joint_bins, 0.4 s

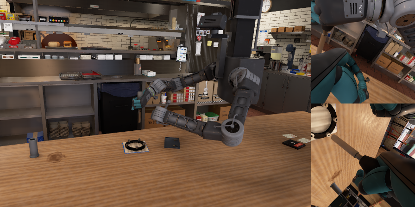R joints 64 15 -71 91 23 -48 -53, 658 97 252, 97 -2 -25, -7 93 -37, 0, tips 37 65 102, 20 36 71, 6 37 70, -9 34 66. L joints 29 46 -36 100 114 -65 2, 445 103 181, -58 -65 -48, -75 66 1, 0, tips 18 -41 106, 19 -54 107, 7 -45 63, -10 -43 56. Torso joints 324. Base. Camera 563 1396 623, -5 -96 -27, -100 4 3

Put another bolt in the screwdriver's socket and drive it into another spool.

128 128 128 128 128 128 128 0 128 128 128 128 128 128 128 128 128 128 128 128 125 102 135 85 164 110 117 0 128 128 128 128 128 128 128 128 128 128 128 128 128 128 128 128
